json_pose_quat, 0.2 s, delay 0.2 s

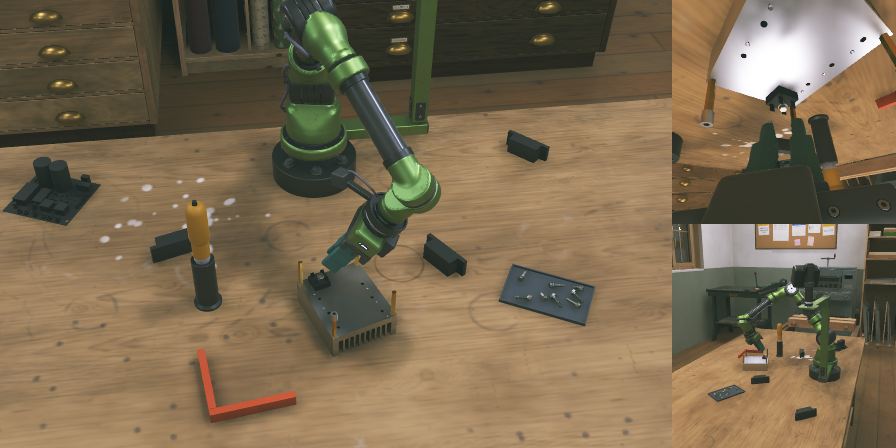R 377 -7 114, -26 -51 -82, 90 -44 -1, 16. Camera 1372 -139 1070, -74 10 -66, 13 99 0
{"arm": {"position": [0.377, -0.007, 0.114], "rotation": [0.155, 0.809, 0.505, -0.258], "gripper": 0.016}}

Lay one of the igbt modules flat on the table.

{"arm": {"position": [0.371, -0.001, 0.119], "rotation": [0.152, 0.817, 0.493, -0.256], "gripper": 0.056}}
